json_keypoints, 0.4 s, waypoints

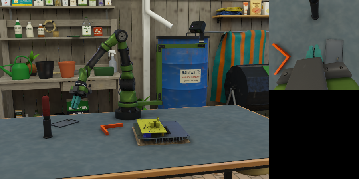R 146 -338 120, 44 -31 -84, -56 -83 1, 8. Camera 1863 -316 510, -97 19 -17, 19 98 -1
{"arm": {"points": [92.6, -300.2, 220.8, 153.6, -325.9, 119.7, 137.6, -349.2, 120.0]}}

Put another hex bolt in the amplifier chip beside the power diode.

{"arm": {"points": [184.8, -247.8, 246.0, 233.7, -247.6, 135.9, 229.8, -267.4, 136.0]}}
